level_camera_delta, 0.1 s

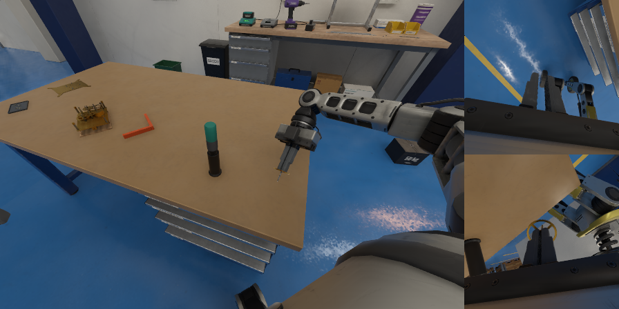R 151 389 337, -40 66 -64, 66 -28 -70, 2. L -432 302 139, 0 100 0, 91 0 41, 12. Base. Head -25 45. Camera 501, 0 71 71, 100 0 0

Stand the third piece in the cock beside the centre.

R492476508516500490498 L500500500 B500500500 E501500
